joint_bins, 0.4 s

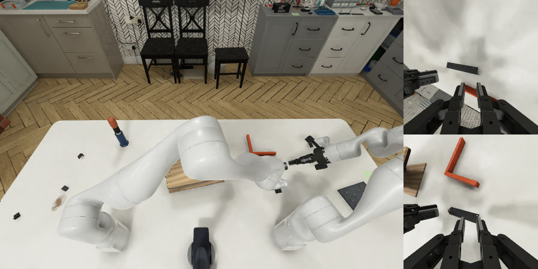R joints -70 45 -25 119 -25 41 92, 364 -450 824, 22 58 -78, 43 -78 -46, 22. L joints 81 54 7 83 56 22 44, 331 -329 824, 49 -38 -79, -3 89 -45, 22. Camera -84 -1 1581, 63 -1 -77, -1 -100 0

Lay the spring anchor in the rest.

128 140 127 133 126 112 134 65 130 138 133 123 130 123 121 66
